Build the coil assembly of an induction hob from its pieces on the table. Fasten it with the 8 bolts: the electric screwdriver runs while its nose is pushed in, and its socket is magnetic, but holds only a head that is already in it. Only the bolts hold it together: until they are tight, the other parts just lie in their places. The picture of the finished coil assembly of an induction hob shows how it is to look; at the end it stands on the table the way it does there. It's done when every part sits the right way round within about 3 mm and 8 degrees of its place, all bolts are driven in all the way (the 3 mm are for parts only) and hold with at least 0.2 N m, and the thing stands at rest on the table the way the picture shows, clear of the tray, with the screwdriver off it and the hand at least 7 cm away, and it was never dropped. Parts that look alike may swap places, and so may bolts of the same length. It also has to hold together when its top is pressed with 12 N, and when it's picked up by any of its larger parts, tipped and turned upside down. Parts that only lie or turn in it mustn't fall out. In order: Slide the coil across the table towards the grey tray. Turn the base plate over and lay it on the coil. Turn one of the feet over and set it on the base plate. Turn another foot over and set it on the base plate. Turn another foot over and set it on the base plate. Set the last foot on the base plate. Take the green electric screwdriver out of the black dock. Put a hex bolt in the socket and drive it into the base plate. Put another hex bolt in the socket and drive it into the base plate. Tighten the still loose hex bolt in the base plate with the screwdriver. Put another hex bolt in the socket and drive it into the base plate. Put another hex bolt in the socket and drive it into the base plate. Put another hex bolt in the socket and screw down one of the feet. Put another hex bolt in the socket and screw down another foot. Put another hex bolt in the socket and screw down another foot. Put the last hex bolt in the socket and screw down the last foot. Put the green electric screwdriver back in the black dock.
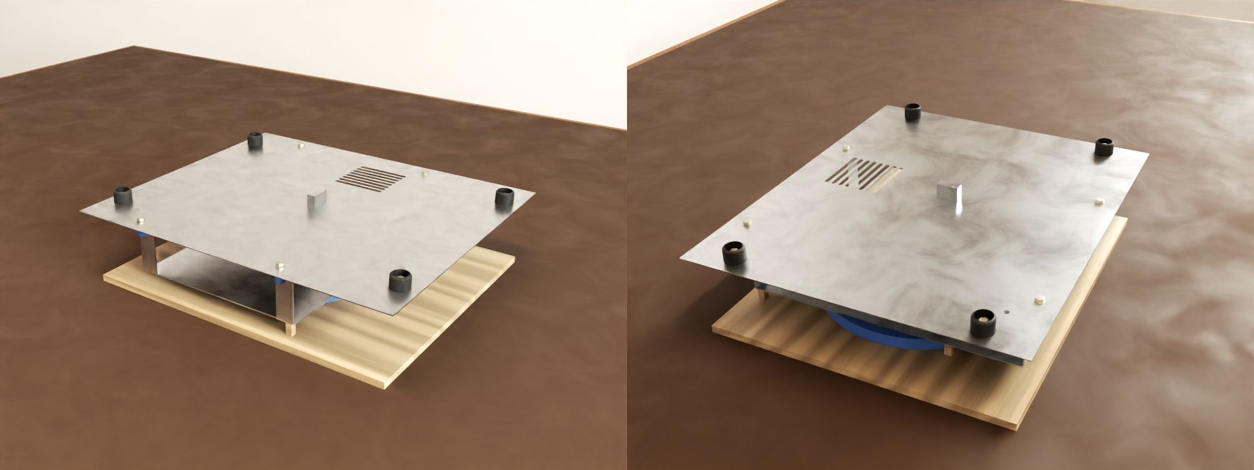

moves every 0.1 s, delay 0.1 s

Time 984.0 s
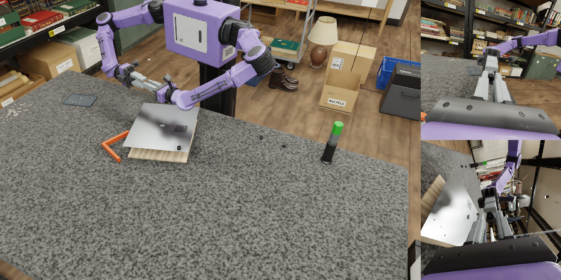C541 R434684552580500441501400500027e370661662 L436683550420500559559500580015e550637515

R473500520 L513500491
R473499521500499500500 L515500489
R475498522501494504500 L510500488496503501500
R476496524503488509500 L503501486490506501500
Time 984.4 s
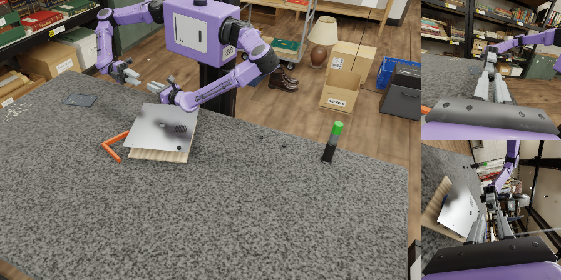C541 R425684559581501441501400500027e370658670 L441683547419500559559500581015e554636515

R473496530506481515500 L497502483483511502500
R467496535509478519500 L494503479478514503500
R462496538512478524500 L493504474473517503500
R460496538515481528500 L493505470469519504500
